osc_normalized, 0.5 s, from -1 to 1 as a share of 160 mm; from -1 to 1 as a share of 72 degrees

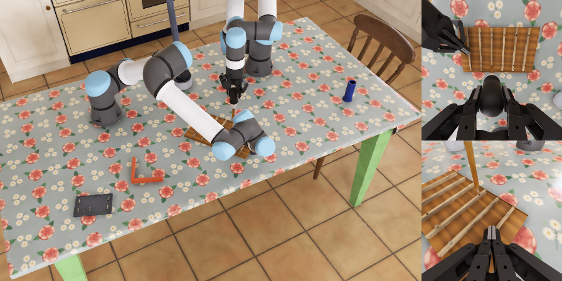R 524 97 801, -75 16 -64, 21 98 0, 0. L 403 89 979, 1 0 -100, -79 -62 -1, 36. Camera 1603 -565 2151, -62 28 -73, 42 91 -1

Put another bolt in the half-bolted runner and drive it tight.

[0.000, 0.000, 0.000, 0.000, 0.000, 0.000, 1.00, 0.011, 0.005, -0.033, 0.000, 0.000, 0.000, 0.38]
